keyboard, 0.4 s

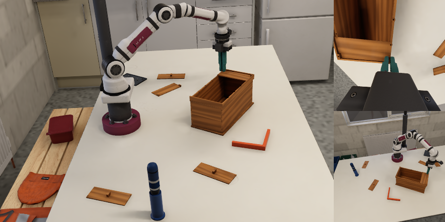R 199 815 1813, 0 100 0, -83 0 56, 5. Camera 975, -4 49 87, 100 8 0

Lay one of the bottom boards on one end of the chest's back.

> d1 z15
